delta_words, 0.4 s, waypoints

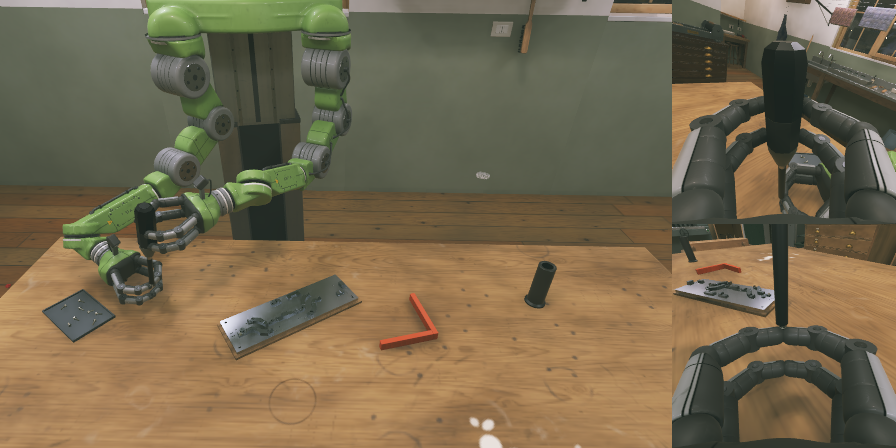R -408 657 713, 82 26 -51, -53 0 -85, 0, tips 19 -6 130, 18 6 130, -18 6 131, -18 -6 131. L -371 478 692, -74 5 -67, -66 -25 71, 27, tips 18 21 146, 18 -22 146, -18 -22 146, -18 21 145. Base. Camera 717, 1 55 84, 100 -1 0

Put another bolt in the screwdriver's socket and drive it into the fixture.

R right 2 up 7 near 1 tipaway 0 open 1t499505497i501491495m500490495r500510494 L down 3 away 1 tipaway 0 close 14t500470485i500544475m500542476r500458475
